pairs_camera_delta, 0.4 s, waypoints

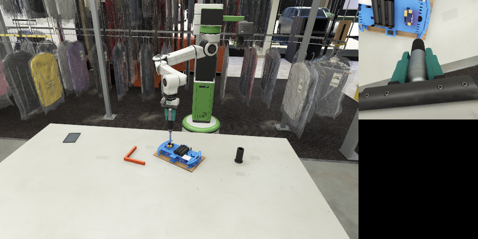R -53 -10 1313, -2 89 46, -97 -13 20, 31. Base. Camera 810, 2 -89 -46

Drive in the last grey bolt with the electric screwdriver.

position x=+0 y=-5 z=-2 rotation rx=+0.1 ry=-0.3 rz=+0.0 grip=-31
